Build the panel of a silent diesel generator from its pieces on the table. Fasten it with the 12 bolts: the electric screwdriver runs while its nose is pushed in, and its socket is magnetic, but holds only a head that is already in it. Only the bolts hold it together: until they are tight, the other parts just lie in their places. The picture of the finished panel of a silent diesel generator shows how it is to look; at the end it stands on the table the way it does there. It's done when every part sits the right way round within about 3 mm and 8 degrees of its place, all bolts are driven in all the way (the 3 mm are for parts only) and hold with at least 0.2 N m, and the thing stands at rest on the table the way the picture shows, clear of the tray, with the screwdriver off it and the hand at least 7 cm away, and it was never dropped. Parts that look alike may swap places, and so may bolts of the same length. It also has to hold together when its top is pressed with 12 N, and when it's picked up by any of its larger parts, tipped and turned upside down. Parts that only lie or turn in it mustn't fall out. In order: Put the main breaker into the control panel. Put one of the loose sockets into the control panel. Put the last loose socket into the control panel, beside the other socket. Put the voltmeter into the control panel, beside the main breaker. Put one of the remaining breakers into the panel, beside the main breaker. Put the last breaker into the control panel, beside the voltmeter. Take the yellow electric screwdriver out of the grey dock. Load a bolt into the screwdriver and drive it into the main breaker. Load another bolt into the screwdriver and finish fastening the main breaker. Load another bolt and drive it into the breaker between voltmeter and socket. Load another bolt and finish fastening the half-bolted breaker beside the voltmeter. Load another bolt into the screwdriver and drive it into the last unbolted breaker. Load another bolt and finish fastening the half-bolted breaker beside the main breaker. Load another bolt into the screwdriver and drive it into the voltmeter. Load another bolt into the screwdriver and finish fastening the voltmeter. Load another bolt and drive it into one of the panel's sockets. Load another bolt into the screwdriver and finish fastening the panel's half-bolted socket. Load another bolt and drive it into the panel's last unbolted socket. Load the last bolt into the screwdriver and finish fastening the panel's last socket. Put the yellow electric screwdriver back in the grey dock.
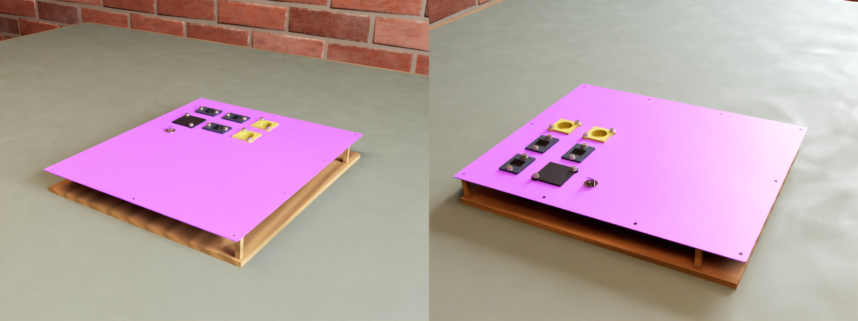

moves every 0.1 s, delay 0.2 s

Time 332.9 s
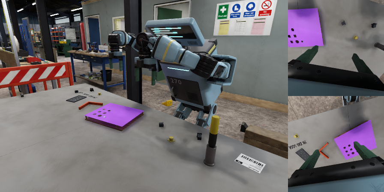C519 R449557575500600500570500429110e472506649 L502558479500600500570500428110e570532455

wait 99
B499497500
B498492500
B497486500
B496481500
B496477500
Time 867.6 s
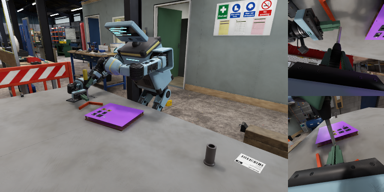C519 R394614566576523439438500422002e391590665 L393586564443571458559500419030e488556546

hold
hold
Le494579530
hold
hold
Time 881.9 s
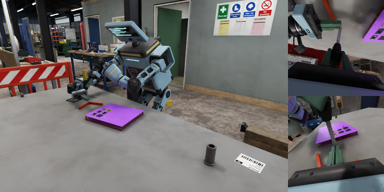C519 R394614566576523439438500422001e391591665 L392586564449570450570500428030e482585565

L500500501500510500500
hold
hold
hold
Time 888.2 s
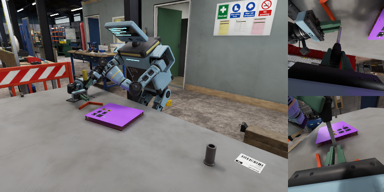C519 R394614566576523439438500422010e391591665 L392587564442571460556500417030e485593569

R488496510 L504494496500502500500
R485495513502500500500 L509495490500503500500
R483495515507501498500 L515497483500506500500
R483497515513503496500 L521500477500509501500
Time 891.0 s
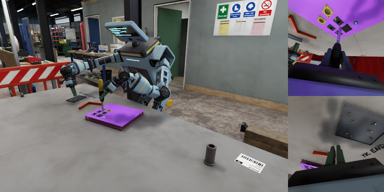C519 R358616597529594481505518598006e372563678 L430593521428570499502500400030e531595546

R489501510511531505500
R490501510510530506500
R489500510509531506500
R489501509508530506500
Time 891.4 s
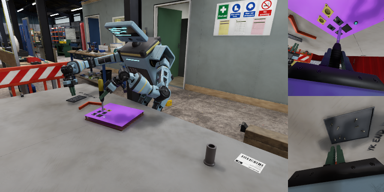C519 R353617601515598489549502587006e371560680 L430593521428570499502500400030e531595546

R491505508507526505500
R493509507505519504500
R496512505503512503500
R498512503501507502500
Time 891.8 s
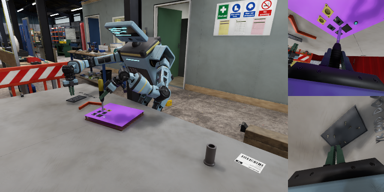C519 R349617605504600497582499558006e371559680 L430593521428570499502500400030e531595546

R499509501
R500506501500501500500
hold
R500501500
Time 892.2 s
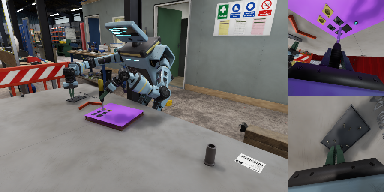C519 R348622606500600500588500547006e371561680 L430593521428570499502500400030e531595546

hold
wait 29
L500500501
L500502501
L500503500
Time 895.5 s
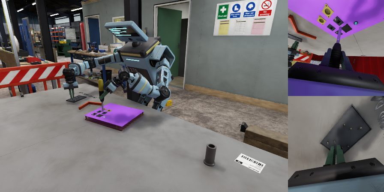C519 R348623606500600500588500547006e371561680 L430593521428570499502500400030e531595546

L500502500
L500503500
L500504500
L501504500
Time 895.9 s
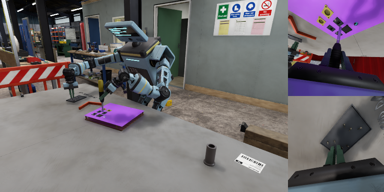C519 R348623606500600500588500547006e371561680 L430595521428570499502500400030e531596546

L500503500
L500503500
L501503501
L500499500
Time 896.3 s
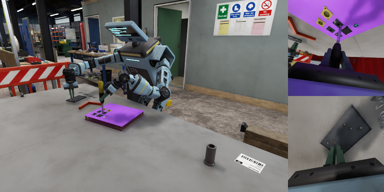C519 R348623606500600500588500547006e371561680 L430597521428570499502500400030e532597546

hold
hold
hold
hold
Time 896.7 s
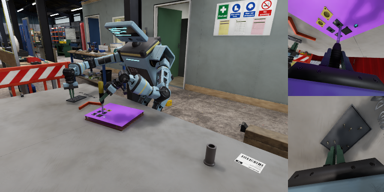C519 R348623606500600500588500547006e371561680 L430597521429570499502500400030e532597547

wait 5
L501500500
R500502501 L501502501
R499504501 L500503500
R499506502500499500500 L500505500
R499508502
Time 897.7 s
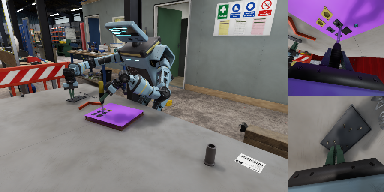C519 R348623607500600500588500547006e371561680 L430597521428569498502500400030e532597547

R499509502500499500500 L500505500
R499508501
R499507500 L500505500
R500506500
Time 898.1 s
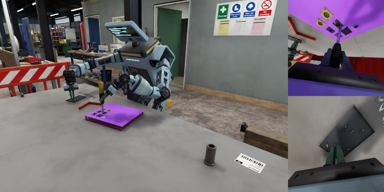C519 R347627608500600500588500548006e371563680 L430597521428569498502500400030e532597547

R500504500
R500502500
R500502499 L500505500
hold
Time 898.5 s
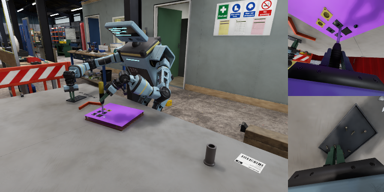C519 R347629608500600500588500548006e372564680 L430597521428569498502500400030e533597547

L500506500
R500501499500500500494
hold
hold
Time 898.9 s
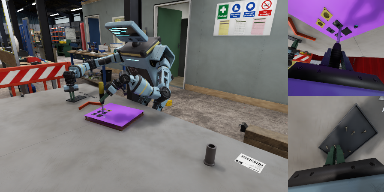C519 R347629608500600500588500548006e372564680 L430598521428569498502500400030e533597547

R500501500
hold
hold
hold
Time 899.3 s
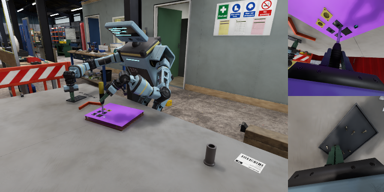C519 R347629608500600500588500548002e372564680 L430598521428569498502500400030e533597547

L499505500
L499506500
hold
hold
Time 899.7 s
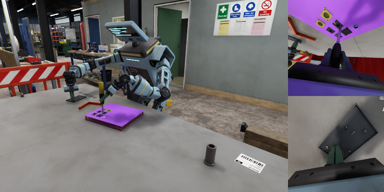C519 R347629608500600500588500548002e372564680 L430598521428569498502500400030e533597547

hold
hold
hold
hold
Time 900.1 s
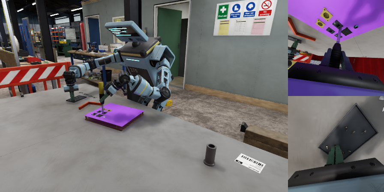C519 R347629608500600500588500548002e372564680 L430598521428569498502500400030e533597547

L500506500
hold
hold
L499505500
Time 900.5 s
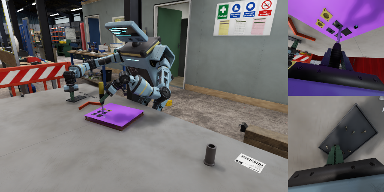C519 R347629608500600500588500548002e372564680 L430598521428569498502500400030e533597547

hold
hold
L500506500
hold
